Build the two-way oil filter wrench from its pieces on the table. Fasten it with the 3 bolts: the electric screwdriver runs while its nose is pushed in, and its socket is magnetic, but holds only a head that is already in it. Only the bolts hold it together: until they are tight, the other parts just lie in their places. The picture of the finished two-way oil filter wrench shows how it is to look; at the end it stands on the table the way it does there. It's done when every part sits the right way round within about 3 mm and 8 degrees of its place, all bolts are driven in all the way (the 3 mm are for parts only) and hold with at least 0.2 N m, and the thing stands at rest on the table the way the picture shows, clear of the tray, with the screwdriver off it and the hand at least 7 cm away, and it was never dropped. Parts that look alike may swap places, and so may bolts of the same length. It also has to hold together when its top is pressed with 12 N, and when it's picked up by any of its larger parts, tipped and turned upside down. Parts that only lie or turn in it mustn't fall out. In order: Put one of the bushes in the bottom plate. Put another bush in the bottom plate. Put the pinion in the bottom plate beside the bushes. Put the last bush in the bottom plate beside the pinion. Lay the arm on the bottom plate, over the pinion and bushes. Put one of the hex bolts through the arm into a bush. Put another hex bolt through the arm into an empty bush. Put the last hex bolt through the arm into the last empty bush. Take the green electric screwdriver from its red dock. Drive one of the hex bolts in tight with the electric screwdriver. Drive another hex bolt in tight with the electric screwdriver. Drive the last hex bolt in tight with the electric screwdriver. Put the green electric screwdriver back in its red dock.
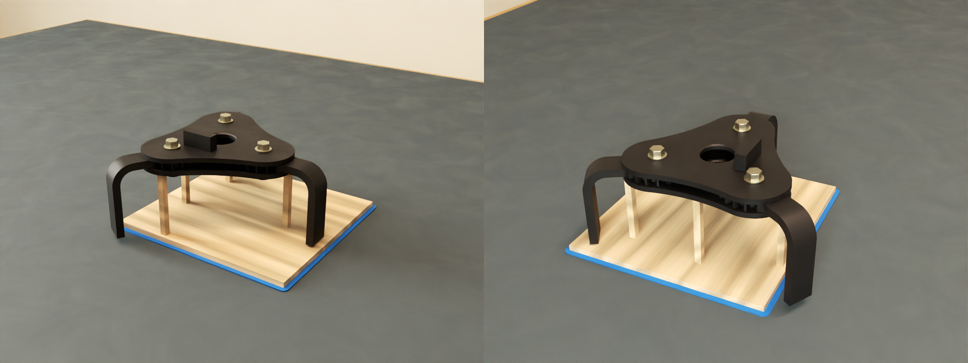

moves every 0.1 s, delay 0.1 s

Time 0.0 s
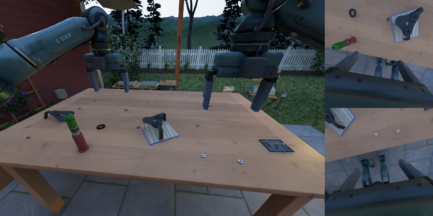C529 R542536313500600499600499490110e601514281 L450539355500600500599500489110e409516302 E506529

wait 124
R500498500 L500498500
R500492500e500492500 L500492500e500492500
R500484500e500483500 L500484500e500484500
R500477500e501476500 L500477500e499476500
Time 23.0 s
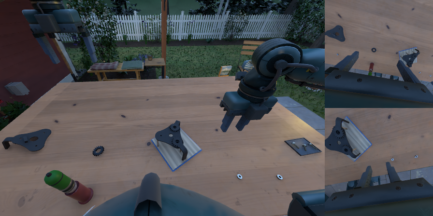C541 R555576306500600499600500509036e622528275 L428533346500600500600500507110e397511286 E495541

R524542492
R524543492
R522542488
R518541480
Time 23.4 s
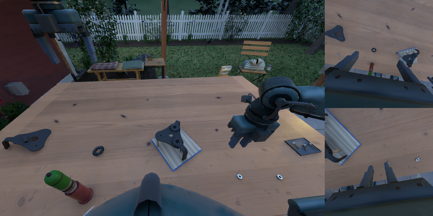C541 R566594303500600498600500509031e629537262 L428534346500600500600500507110e397511286 E495541

R514538475
R511536475500500500503
R507531482
R503526491500500500497
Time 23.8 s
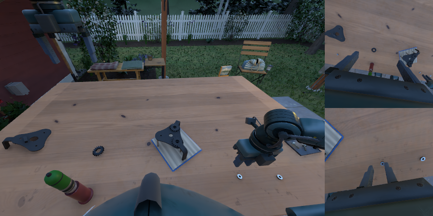C541 R572611293500600498600501509033e632541251 L428533346500600500600500507110e397511286 E495541

R501516497
R500506499
hold
R500500500
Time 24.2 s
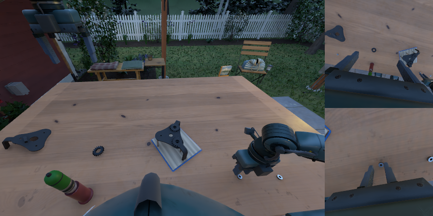C541 R573618291499600498600501509030e632542250 L428534346500600500600500507110e397511286 E495541

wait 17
R501501499
R503506497
R505511495
R504513495
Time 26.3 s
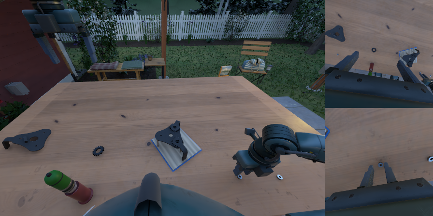C541 R574620290499600498600501508030e632542248 L428534346500600500600500507110e397511286 E495541

R502512497
R500507499
hold
hold
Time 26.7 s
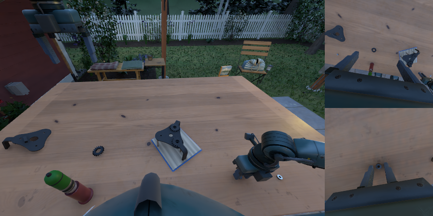C541 R574624289500600498600501508030e632542249 L428534346500600500600500507110e397511286 E495541

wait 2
R500501500
R500502500
R500504500
R500504500
R500504501
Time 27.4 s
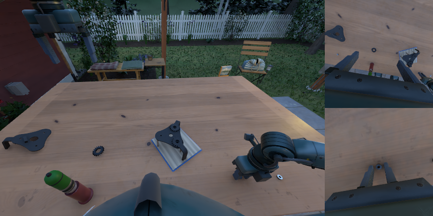C541 R574625289499600498600501508030e632542249 L428534346500600500600500507110e397511286 E495541

R500504501
R500504500
R500500500
hold
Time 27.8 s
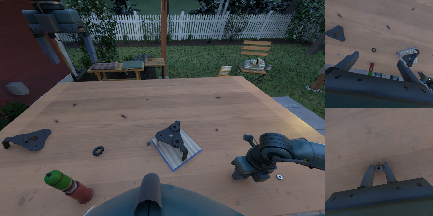C541 R574626289500600499600500508030e632542250 L428534346500600500600500507110e397511286 E495541

hold
hold
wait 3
R500498500
R500497500500500500496
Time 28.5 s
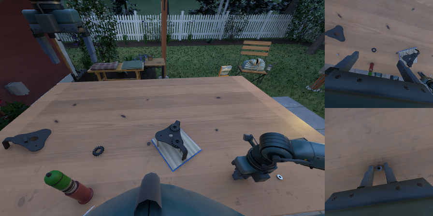C541 R574626289499600498600501508030e632542250 L428534346500600500600500507110e397511286 E495541

hold
R500499500
R500500500500500500474
hold
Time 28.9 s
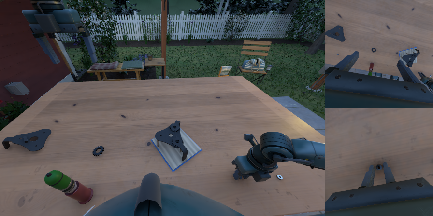C541 R574625289499600498600501508021e632542249 L428534346500600500600500507110e397511286 E495541

hold
hold
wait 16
R500499500
R497491503
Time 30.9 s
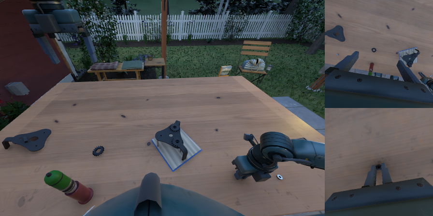C541 R574625289499600498600501508015e632542249 L428534346500600500600500507110e397511286 E495541

R492481507
R483474516
R473472524
R466472527
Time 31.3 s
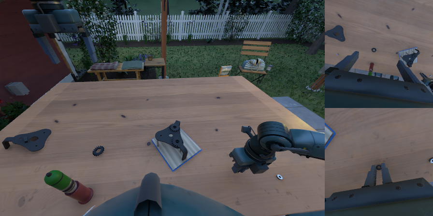C541 R569616294500600499600501508015e631542253 L428533346500600500600500507110e397511286 E495541

R462474525
R459476521
R457478517e472490550
R455480514
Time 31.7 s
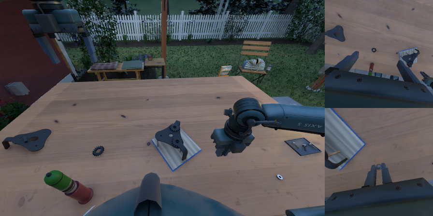C541 R550605305500600498600500509015e620540280 L428534346500600500600500507110e397511286 E495541

R453482514501500500500
R451485514
R450488515e456491539
R451494516
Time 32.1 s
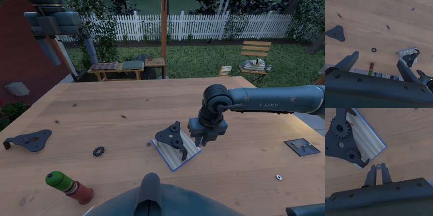C541 R532599310501600499600499509015e608538295 L428535346500600500600500507110e396512286 E495541

R454500518
R466507514
R479513509
R491512504
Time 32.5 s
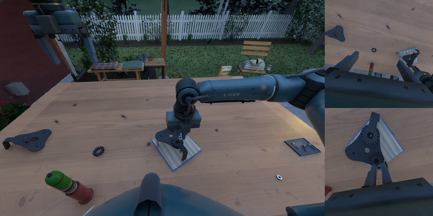C541 R516600316501600499600499509015e590536307 L428534346500600500600500507110e397511286 E495541

hold
R500501501
hold
hold
hold
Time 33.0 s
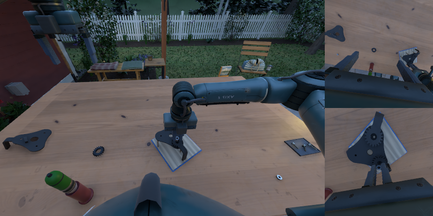C541 R514602317501600499600499509015e588538308 L428534346500600500600500507110e397511286 E495541

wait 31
R500501500497500500500
R500503499492500500500
R501505499488500499500
R501506500486500499500
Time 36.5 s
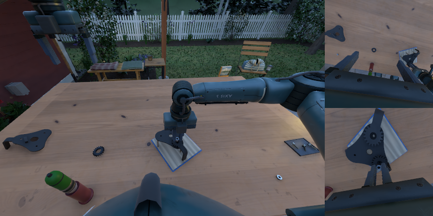C541 R514603317501600491600500509015e587539309 L428534346500600500600500507110e397511286 E495541

R501506500487500499500
R501507499490500499500
R501507499494500500500
R500505500
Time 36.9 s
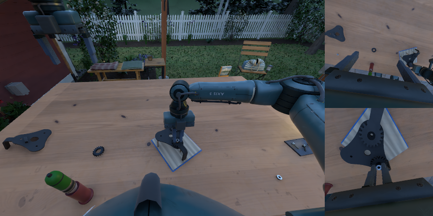C541 R515605317502597475600500509015e585542309 L428534346500600500600500507110e397511286 E495541

R500503501
hold
R500501502
R500500503
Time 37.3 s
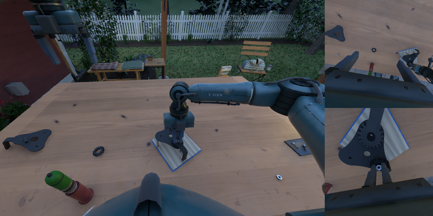C541 R515606317502596473600500509015e585543310 L428534346500600500600500507110e397511286 E495541

R500500503
R500500503
hold
R499501503503500500500
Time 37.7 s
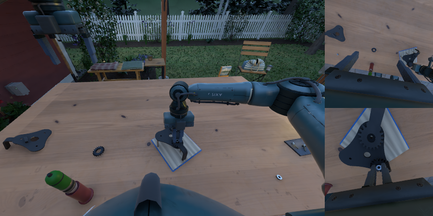C541 R515606318502596473600501509015e584544310 L428534346500600500600500507110e397511286 E495541

R499502503507500500500
R499502503511501501500
R499502502512501502500
R500501502512500502500
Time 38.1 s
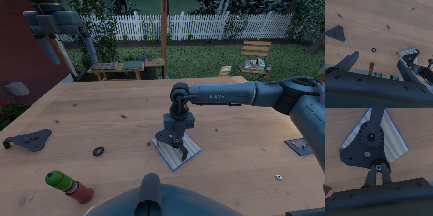C541 R515607318502598483600500509015e585543310 L428534346500600500600500507110e397511286 E495541

R500501502511500501500e505493498
R500501501510500501500
R500501500507500501500
hold
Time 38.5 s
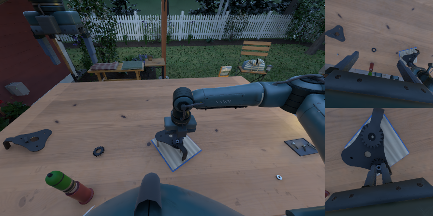C541 R515608318500600498600500509015e588541308 L428534346500600500600500507110e397511286 E495541

R500500500501501500500
hold
R500500500500500500500
hold
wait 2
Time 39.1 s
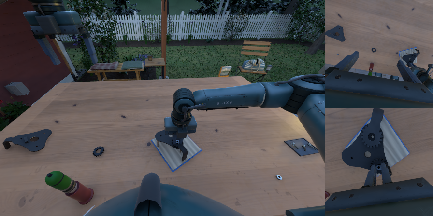C541 R515608317500600499600500508015e588540308 L428534346500600500600500507110e397511286 E495541

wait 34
R500500500500500500514
R500500500500500500507
hold
hold
R500499500
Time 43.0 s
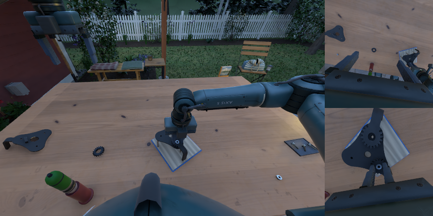C541 R515608317500600499600500508022e588541308 L428534346500600500600500507110e397511286 E495541

R501490500
R504480499
R517477496500503500500
R532479492500505500505
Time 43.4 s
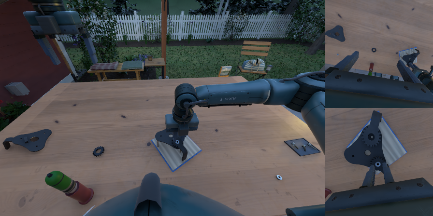C541 R516602317500600499600500508022e589539308 L428534346500600500600500507110e397511286 E495541

R542484488500506500500
R546487487500507500500
R548491487499508499500
R549495487499507499500
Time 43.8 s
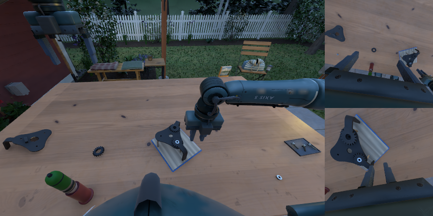C541 R534595312499600499600501498027e605536297 L428534346500600500600500507110e397511286 E495541

R549499487500507499500
R548501487500507500500
R548503487499507500500
R548505486499507499504
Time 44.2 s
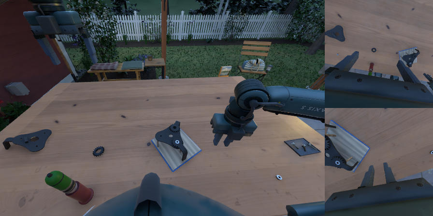C541 R555595306499600499599501488027e622537278 L428534346500600500600500507110e397511286 E495541

R548506486500507499500
R547507487500507499500
R548508488500507500500
R547510488500507500500e507508448
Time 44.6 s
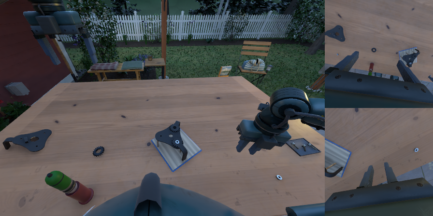C541 R575598300499600499597500477031e631539254 L428534346500600500600500507110e396511286 E495541

R547513487500508499500
R545515487499508499500e500507457
R545518488500507499503 Le499498500
R543522488500507500500e496503467
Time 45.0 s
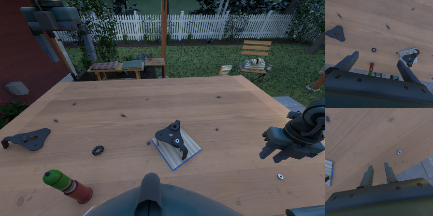C541 R595601295499600499594500466031e633540233 L428532346500600500600500507110e397510286 E495541

R540524489500506500500 Le498498500
R535525491500506500495e496504482
R522523494500504499500 Le498497499
R509522497e500505500
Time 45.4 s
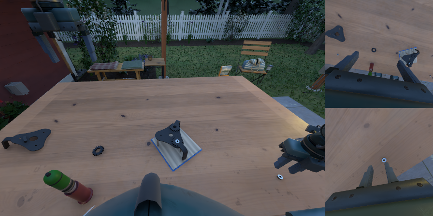C541 R611613291499600499591501458029e631540221 L428533346500600500600500507110e397511286 E495541

R502514500 Le499497500
Re500505500
hold
hold
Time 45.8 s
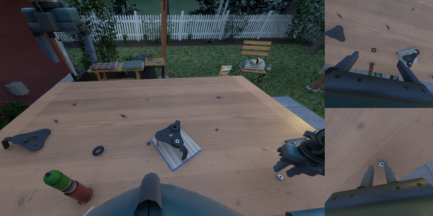C541 R612617290499600499590500457029e631539222 L428533346500600500600500507110e397510286 E495541

hold
hold
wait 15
R501504498
R504511495
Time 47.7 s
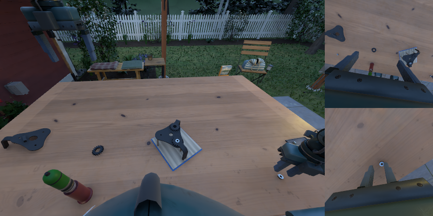C541 R612617290499600499591500458029e631540221 L428532346500600500600500507110e397510286 E495541

R505516493500500500496
R503515496
R501510498
R500504500
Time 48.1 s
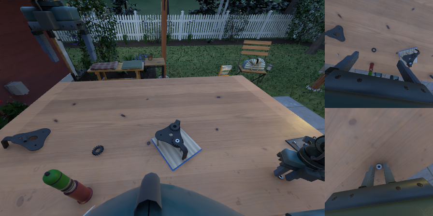C541 R613623288499600499591500457025e631540221 L428532346500600500600500507110e397510286 E495541

hold
hold
R500500500500500500497
hold
R500500500500500500478
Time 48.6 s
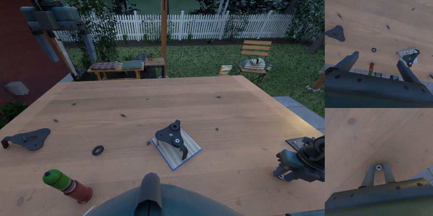C541 R613623288499600499590500457022e631540222 L428532346500600500600500507110e397510286 E495541

hold
hold
hold
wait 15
R498497501
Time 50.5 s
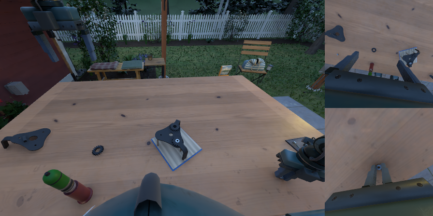C541 R613623288499600499590500457015e631540222 L428532346500600500600500507110e397510286 E495541

R494488503
R486479506
R474474512
R464473517
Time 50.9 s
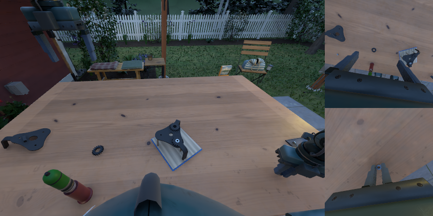C541 R607616291499600499591500457015e631540224 L428532346500600500600500507110e397510286 E495541

R459473520
R458476520
R458478520
R456480521
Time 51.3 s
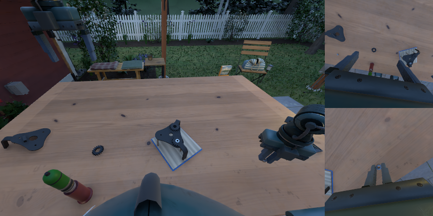C541 R591606299500600499591500458015e633540235 L428532346500600500600500507110e397510286 E495541

R456483522
R455485522
R455487522e485493554
R454488523
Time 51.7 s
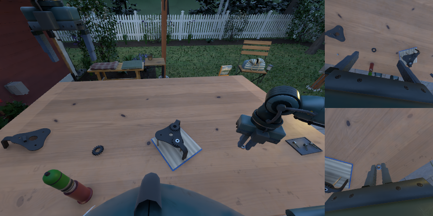C541 R573599308500600499591499458015e630540257 L428532346500600500600500507110e397510286 E495541

R454489522e477491552
R455491521 Le503502499
R455491522e470492545
R454493522
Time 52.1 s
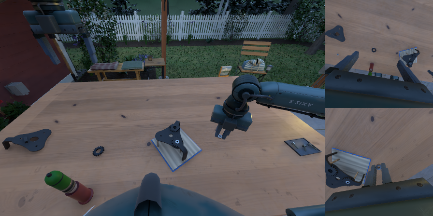C541 R551595319501600498591499458015e617537284 L428533346500600500600500507110e397510286 E495541

R453493523
R453498522
R453501523e459496533
R454504522
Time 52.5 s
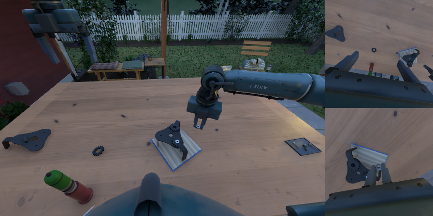C541 R533593327501600498591499458015e605536297 L428533346500600500600500507110e397510286 E495541

R455507522
R460511519
R473515513
R486516507
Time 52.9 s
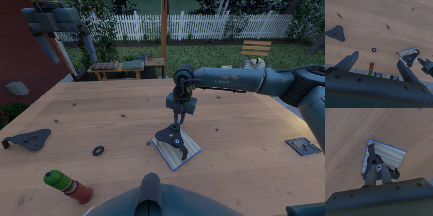C541 R515598336501600498591499458015e584537310 L428533346500600500600500507110e397510286 E495541

R495510503
hold
hold
hold
hold
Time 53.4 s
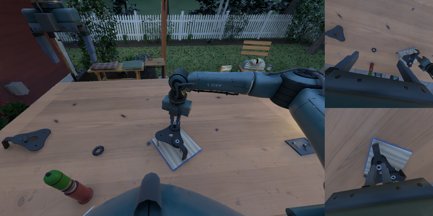C541 R513600337500600499591499458015e583538310 L428533346500600500600500507110e397510286 E495541

R500500500
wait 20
R500502500496500502500
R500505499491500505500
R500507499487500506500
R500506500488500506500
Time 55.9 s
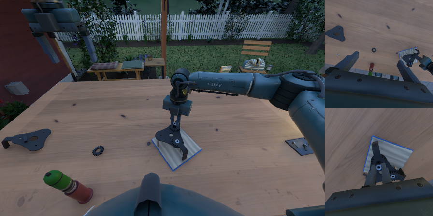C541 R513602337495599488591499458015e583541310 L428533346500600500600500507110e397510286 E495541

R500506500490500505500
R500508499493500504500
R500506499496500502500
R500504500
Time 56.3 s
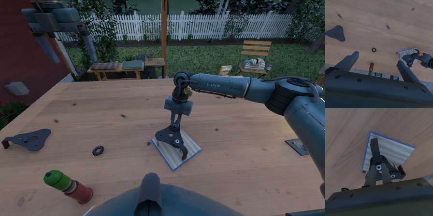C541 R513604337489597477591500458015e583544310 L428533346500600500600500507110e397510286 E495541

R500502501
R501501502500500500500
R501500502
R501500502
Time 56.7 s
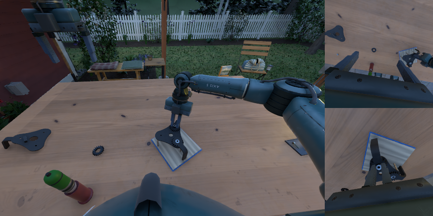C541 R513605337489596476591500458015e583545310 L428533346500600500600500507110e397510286 E495541

R501500503
R501501503
R501501503502500499500
R501502503505500498500
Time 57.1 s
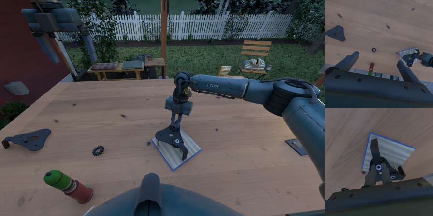C541 R513605338489596475591500458015e583545311 L428533346500600500600500507110e397510286 E495541

R501502502508500497500
R501502502510501496500
R500502502511501495500
R500502502511501495500
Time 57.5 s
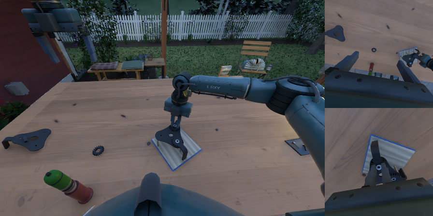C541 R513605337494599486591500458015e583543310 L428533346500600500600500507110e397510286 E495541

R500502501510500496500
R500502500508500497500
hold
hold
